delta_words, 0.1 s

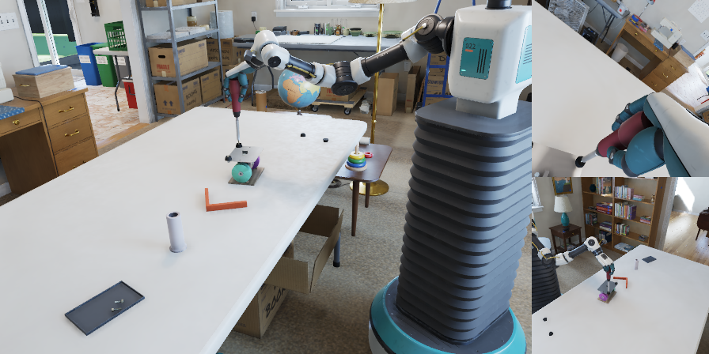R -124 401 1515, -8 100 -1, -91 -7 40, 22, tips 16 29 124, 23 65 125, 6 68 125, -10 43 56, -22 42 51. Base. Camera 682, -2 43 90, 100 4 0

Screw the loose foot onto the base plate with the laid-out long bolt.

R down 1 close 15t500518494i499492497m500489495r500500500l500500500 B500500500
